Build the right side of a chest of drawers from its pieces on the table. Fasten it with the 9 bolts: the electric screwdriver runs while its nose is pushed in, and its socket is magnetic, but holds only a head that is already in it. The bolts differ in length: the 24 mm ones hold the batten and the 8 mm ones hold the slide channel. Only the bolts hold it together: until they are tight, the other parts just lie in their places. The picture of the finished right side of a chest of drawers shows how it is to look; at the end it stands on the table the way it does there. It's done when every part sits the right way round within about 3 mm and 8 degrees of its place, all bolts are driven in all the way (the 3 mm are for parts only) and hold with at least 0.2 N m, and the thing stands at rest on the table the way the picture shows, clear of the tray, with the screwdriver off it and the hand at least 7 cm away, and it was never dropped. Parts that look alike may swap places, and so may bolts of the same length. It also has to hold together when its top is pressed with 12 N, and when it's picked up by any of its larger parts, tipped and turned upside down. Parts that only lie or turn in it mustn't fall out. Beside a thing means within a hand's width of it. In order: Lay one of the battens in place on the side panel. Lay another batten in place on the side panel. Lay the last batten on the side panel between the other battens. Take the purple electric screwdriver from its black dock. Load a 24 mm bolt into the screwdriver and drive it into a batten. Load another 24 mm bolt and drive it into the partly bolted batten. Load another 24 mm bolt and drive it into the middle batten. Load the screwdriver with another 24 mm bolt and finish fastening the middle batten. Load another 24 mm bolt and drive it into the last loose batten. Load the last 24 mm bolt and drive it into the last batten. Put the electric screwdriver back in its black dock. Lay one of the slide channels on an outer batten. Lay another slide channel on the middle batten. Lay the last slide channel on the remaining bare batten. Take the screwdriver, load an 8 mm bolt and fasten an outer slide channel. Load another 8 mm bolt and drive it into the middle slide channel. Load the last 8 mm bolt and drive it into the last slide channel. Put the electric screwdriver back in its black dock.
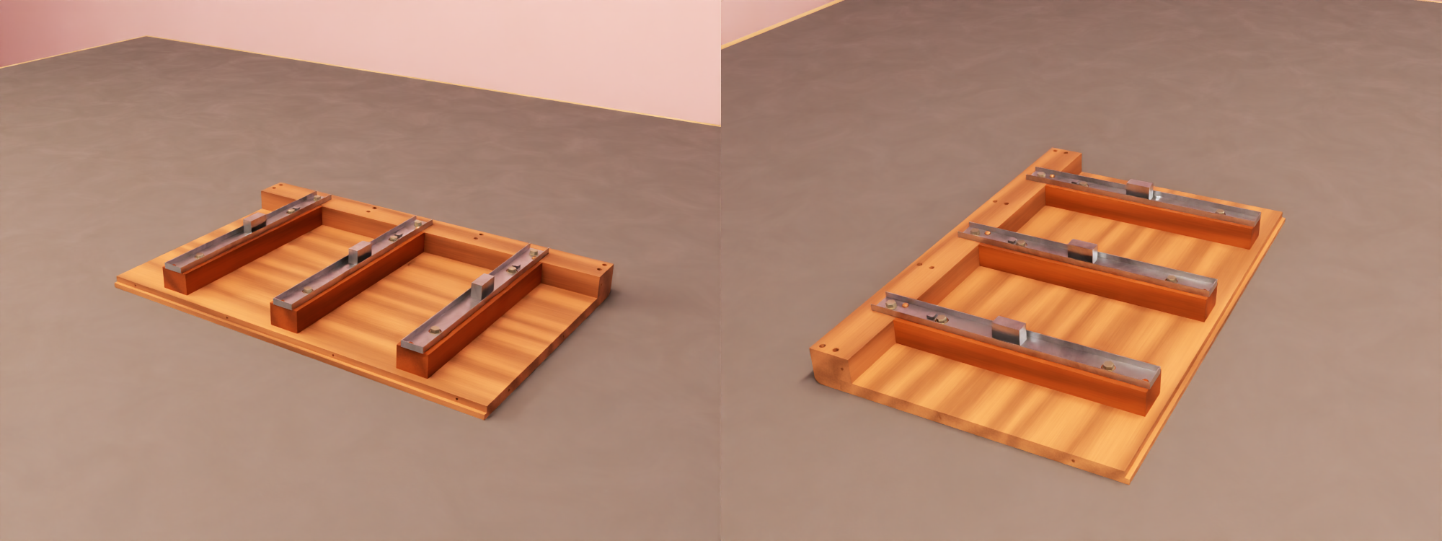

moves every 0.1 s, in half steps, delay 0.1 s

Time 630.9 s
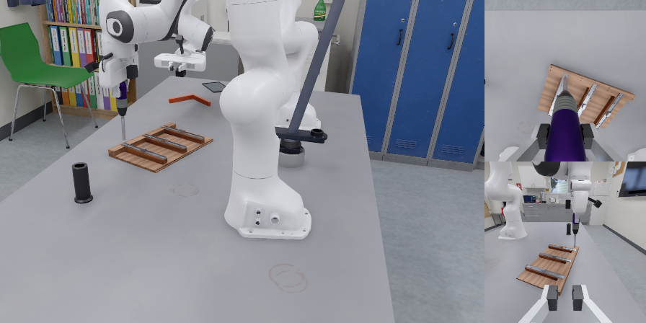C526 R440612666480510403402500520016e515508695 L410613584501600499520500598035e486503513

L500508500
L500506500
L502508501
L500506500
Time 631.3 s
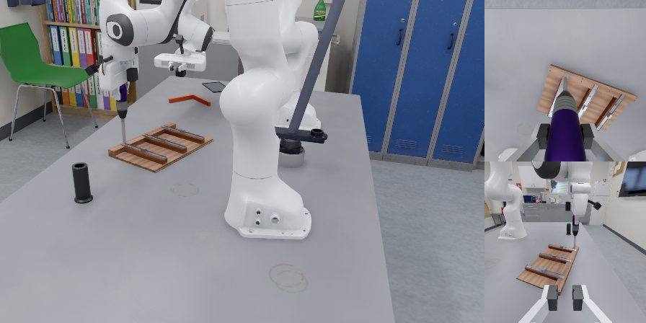C526 R440612666480510403402500520016e515508695 L410615584501600499520501598035e485504514

hold
hold
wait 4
L502496501
L501496502
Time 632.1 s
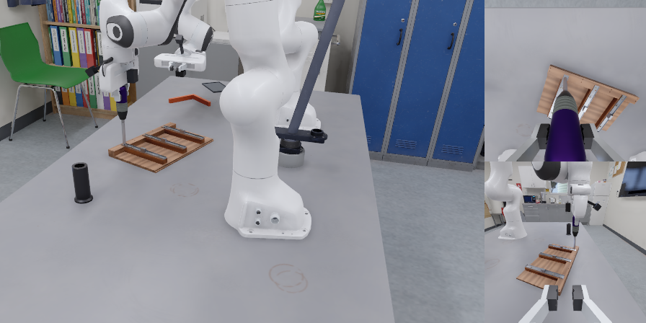C526 R440612666480510403402500520016e515508695 L410615584501600499520500598035e484504514

hold
L499500502
L500500500
hold
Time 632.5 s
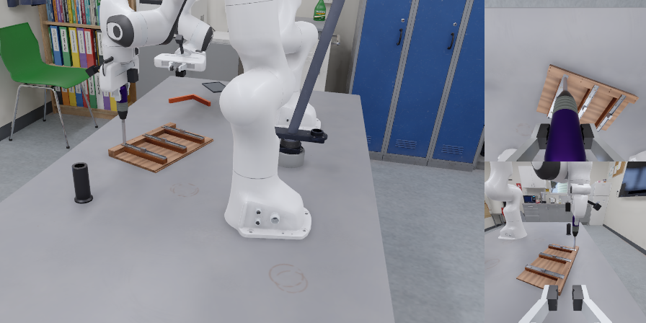C526 R440612666480510403402500520016e515508695 L410615585501600499520501598035e484504514

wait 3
L500500500
L500504500
L502510499
L502512499
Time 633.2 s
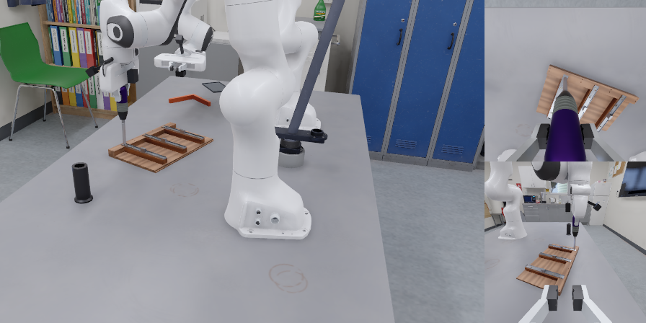C526 R440612666480510403402500520016e515508695 L410616585501600499520501598035e484504514

L503514497
hold
L503508497499500498500
L502508499
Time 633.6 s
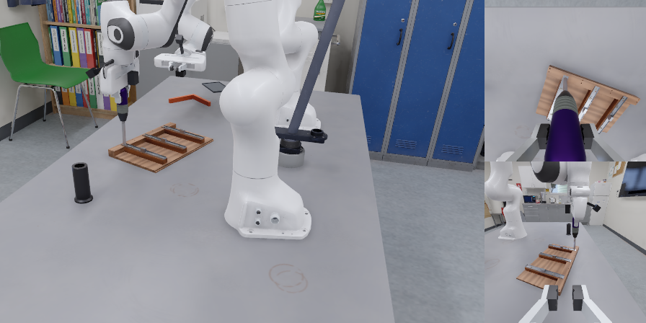C526 R440612666480510403402500520016e515508695 L410617584500600500520500598035e484504514

L502512499
hold
L503510497
hold
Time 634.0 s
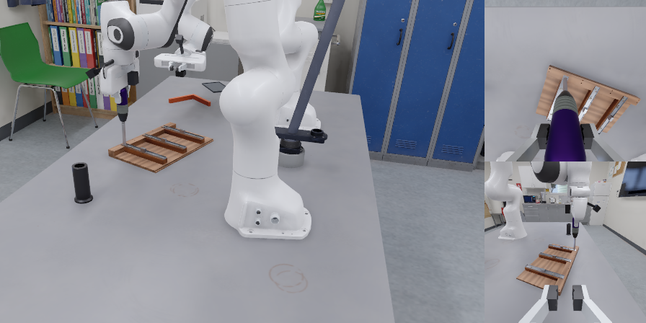C526 R440612666480510403402500520016e515508695 L410617584501600499520500598035e483505515

L503512497
hold
hold
hold
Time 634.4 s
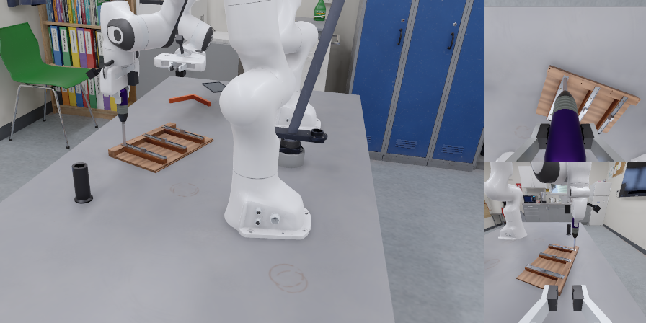C526 R440612666480510403402500520016e515508695 L410617584500600500520500598035e483505515

hold
hold
L505512497
hold
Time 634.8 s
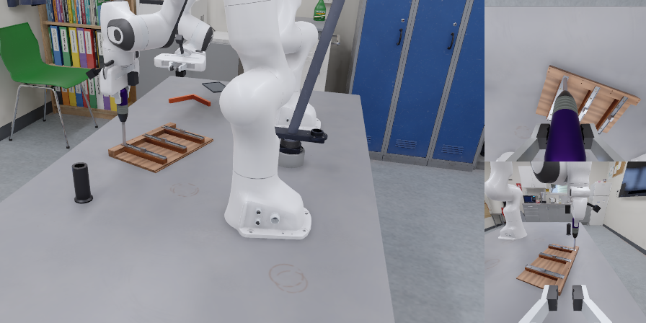C526 R440612666480510403402500520016e515508695 L410617584500600500520500598035e483505515

hold
hold
hold
hold
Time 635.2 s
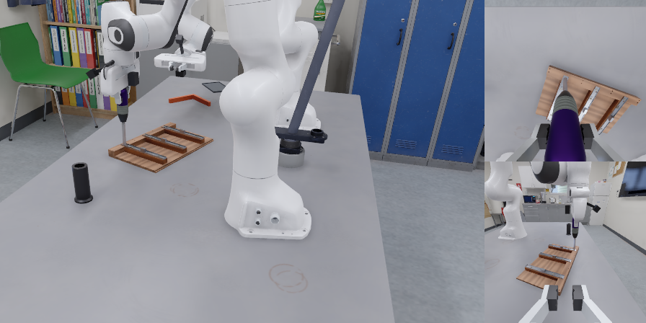C526 R440612666480510403402500520016e515508695 L411618584500600500520500598035e484505515

hold
L503512497
hold
L503512497
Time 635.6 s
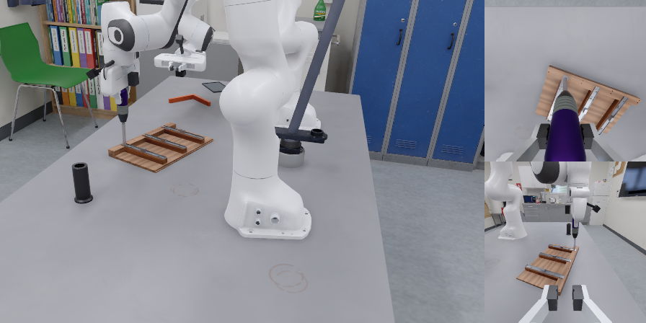C526 R440612666480510403402500520016e515508695 L410618584500600500519500598035e483505515

hold
L503514497
hold
hold
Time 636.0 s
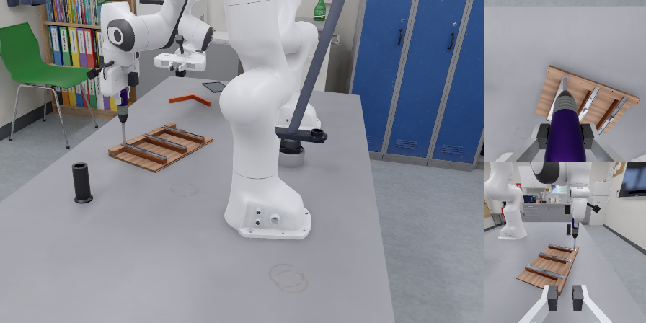C526 R440612666480510403402500520016e515508695 L410618584500600500520500598035e483505515

L505512497
hold
hold
hold
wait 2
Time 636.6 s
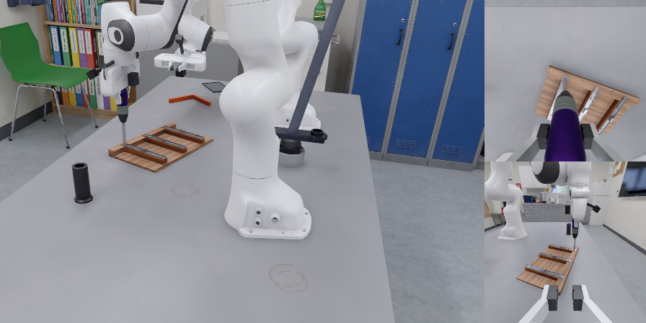C526 R440612666480510403402500520016e515508695 L410618584500600500520500598035e483505515

L503514497
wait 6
L503508497
L502502499500500500500
L508500494502500507500
L518500487506500514500
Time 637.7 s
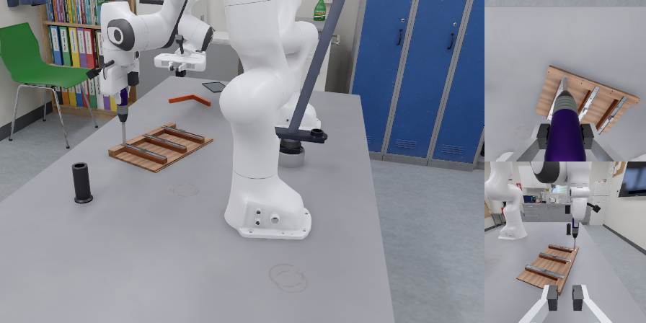C526 R440612666480510403402500520016e515508695 L410617584500600500520500598035e484504514

L526502482512500518500
L528506481511500520500
L530508482509500519500
L528510481510500517500
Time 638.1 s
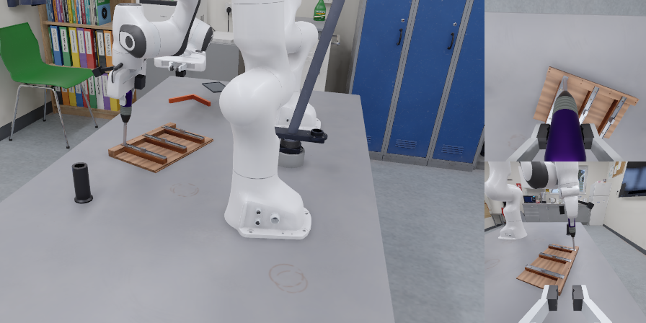C526 R440612666480510403402500520016e515508695 L415617581487599508520495598035e491501511

L526510480510500515500
L524510482508500515500
L518504488506500510500
L507492496
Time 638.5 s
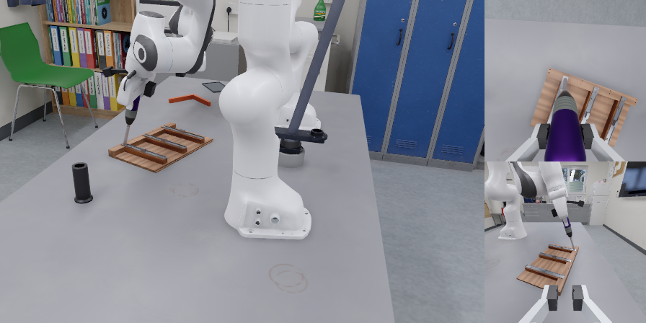C526 R440612666480510403402500520016e515508695 L421619578472595517521489597035e496499508

L500484500
L501478498
L498474487498500499500
L493468473497500497500
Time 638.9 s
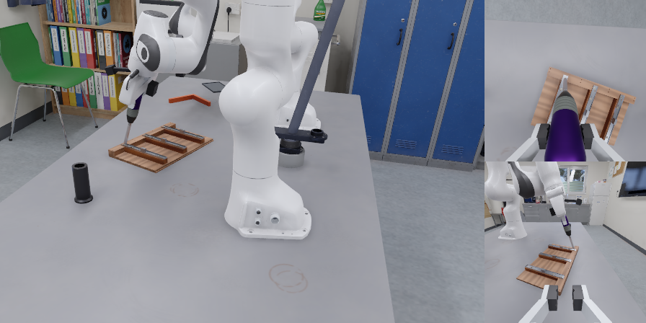C526 R440612666480510403402500520016e515508695 L422616577472594517521488597035e499499507

L483460456497500495500
L478454440496500493500
L474456424494498490500
L471462413493498490500
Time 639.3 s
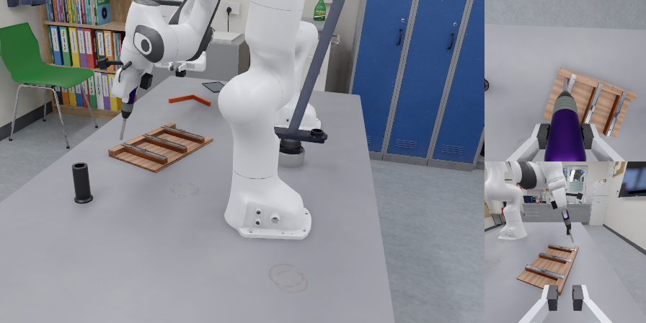C526 R440612666480510403402500520016e515508695 L419609568475596516522490597035e506497501

L469466406493500490500
L469466404493500490500
L469466404491498487500
L471466406491498487500
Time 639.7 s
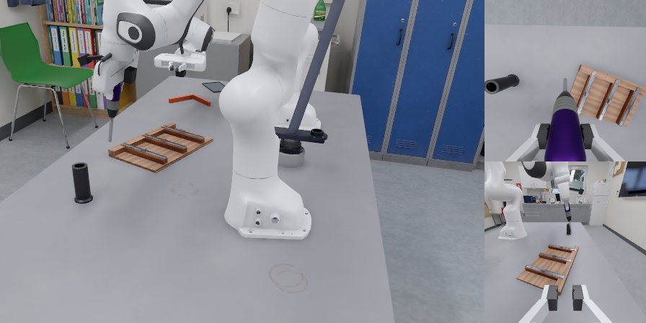C526 R440612666480510403402500520016e515508695 L412601547484598510521493598035e513496494

L472466407491498487500
L473468405491500487500
L472470402493500490500
L471470404493498490500
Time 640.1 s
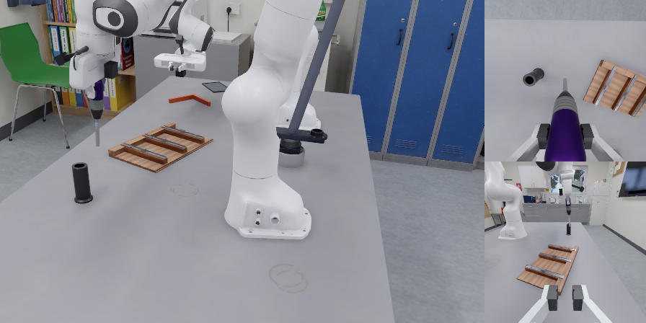C526 R440612666480510403402500520016e515508695 L407595530493600505521496598035e514497492

L474482416493498490500
L477500433492500491500
L483526451495500495500
L488548468497498497500
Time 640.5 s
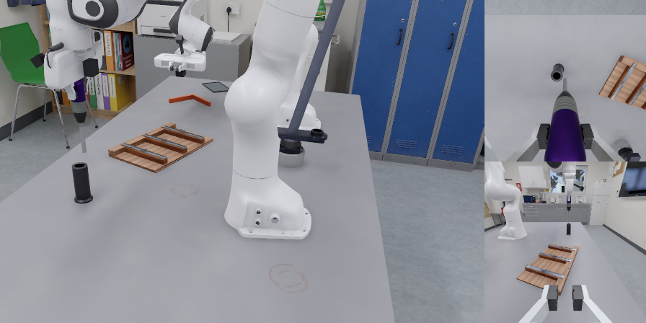C526 R440612666480510403402500520016e515508695 L401592511500600501520499598035e509497491

L495566482
L498574493498500499500
L501576498
L501572502
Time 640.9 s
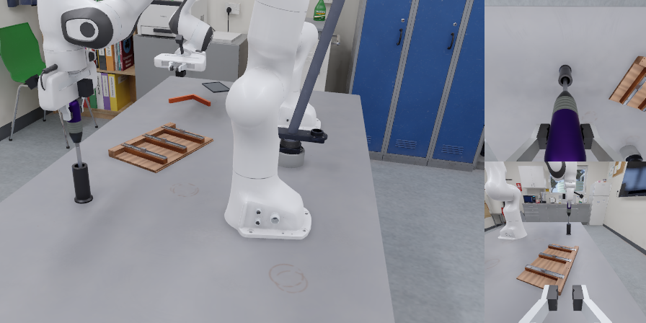C526 R440612666480511403402500520016e515508695 L400605508502600500520500598035e503497493

L501562502
L502550501
L500534500
L500522500
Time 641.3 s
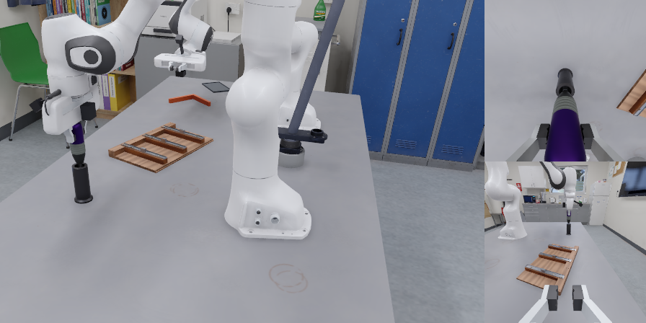C526 R440612666480511403402500520016e515508695 L400618508502600500520500598035e494499496

L500512500
L501508498
hold
L502502499
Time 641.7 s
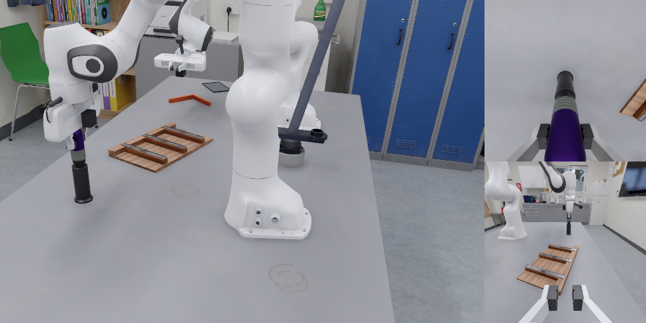C526 R440612666480510403402500520016e515508695 L400622508501600500520500598035e492499497

hold
hold
hold
L502502499499500498529
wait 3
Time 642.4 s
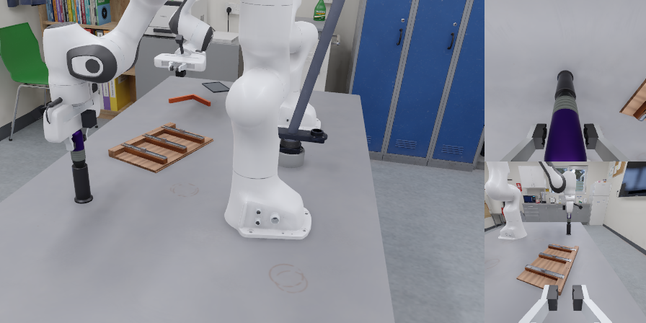C526 R440612666480510403402500520016e515508695 L400622508502600500520500598050e492499497

L500500500
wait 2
L500494500
L501486498
L498470499
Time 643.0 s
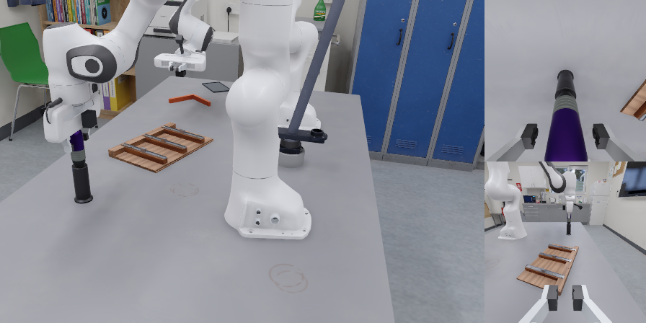C526 R440612666480510403402500520016e515508695 L400622508502600499520500598064e492499497

L500458500
L498446501
L498438499
L498440499
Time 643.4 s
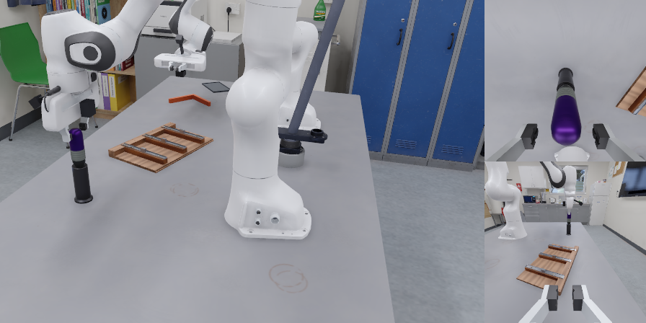C526 R440612666480510403402500520016e515508695 L400614508502600499520500598064e497498495

L501446498
L500462500
L499474502
L499488502
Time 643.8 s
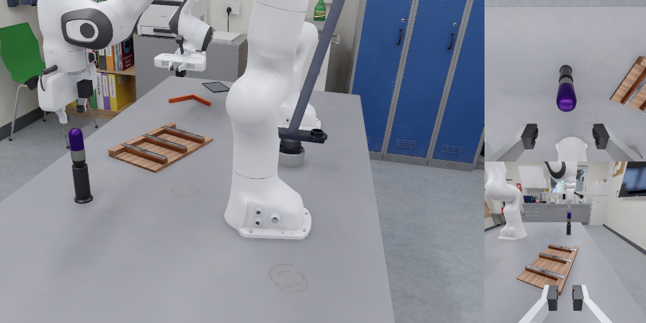C526 R440612666480510403402500520016e515508695 L400602508502600499520500598064e505497493

hold
hold
hold
hold
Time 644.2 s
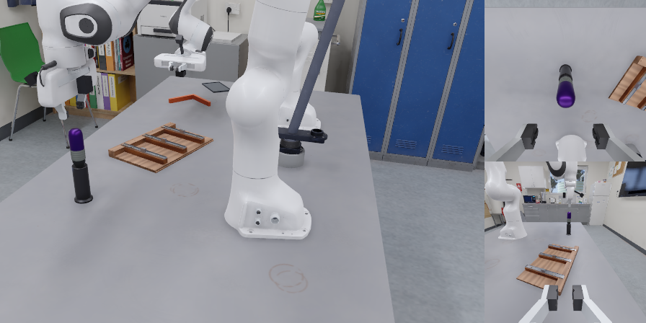C526 R440612666480510403402500520016e515508695 L400601508502600499520500598064e505497492

hold
hold
hold
hold
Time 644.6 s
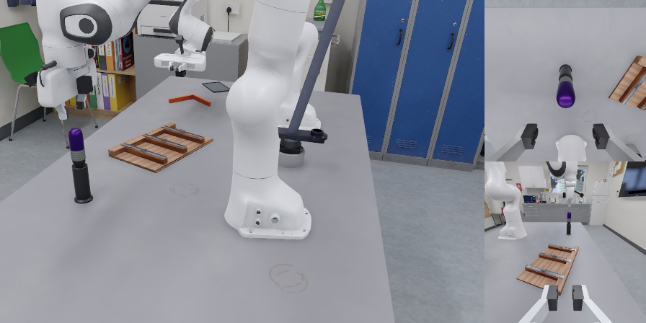C526 R440612666480510403402500520016e515508695 L400601508502600499520500598064e505497492

hold
hold
hold
hold
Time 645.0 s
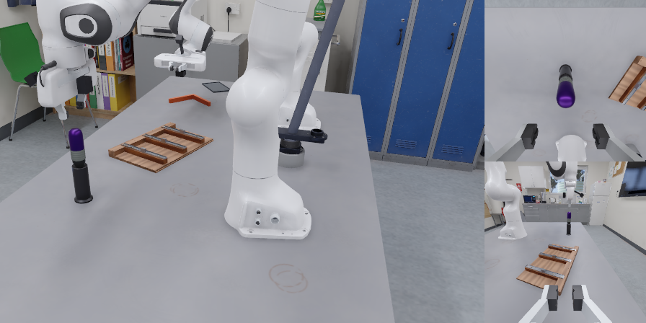C526 R440612666480510403402500520016e515508695 L400601508502600499520500598064e505497492

done
